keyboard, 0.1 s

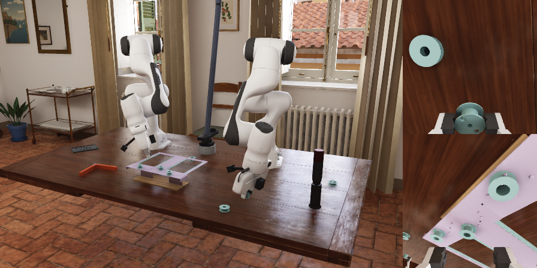R -247 532 1575, 31 94 -16, -11 20 97, 47. L 170 603 1304, -19 98 11, 60 3 80, 28. Camera 669, 0 27 96, 100 1 0

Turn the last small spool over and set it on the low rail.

R> d14 r6 s5 k1 e3 l7 L> a13 r9 w11 i4 q5 j3 x5
